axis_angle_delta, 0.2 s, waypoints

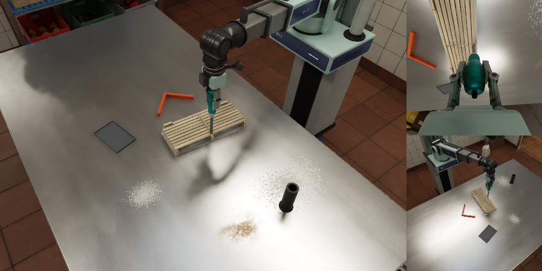R 686 149 204, 2 0 -100, 11 99 0, 34. Base. Camera 1202 821 987, -38 -54 -75, -82 58 0

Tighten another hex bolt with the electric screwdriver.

position: -0.4 0.0 0.2; rotation: -0.37 -0.93 0.00 1.0; gripper: 2.4
